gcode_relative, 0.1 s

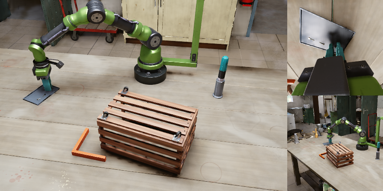R 210 -471 25, -1 0 -100, -97 -25 1, 12. Camera 1207 175 805, -78 -14 -61, -17 99 -1

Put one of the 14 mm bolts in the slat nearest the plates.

G91 G1 X-0.2 Y-0.1 Z-2.7
